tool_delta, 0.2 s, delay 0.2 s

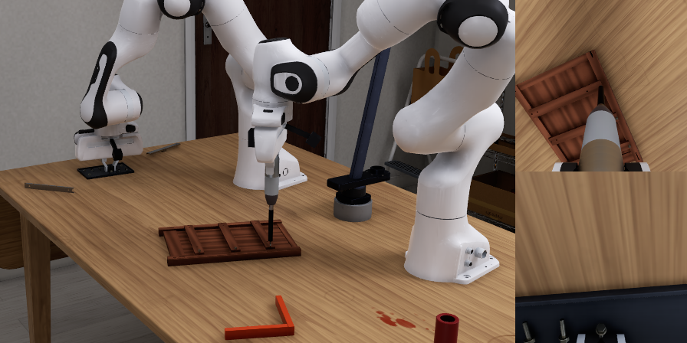R -435 758 2368, 0 100 0, -91 0 -42, 2. L 41 553 1757, 1 100 0, -19 0 -98, 32. Camera 774, 0 31 95, 100 -2 0

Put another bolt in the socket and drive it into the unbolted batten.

R500500500500500500498 L500500501500500500468
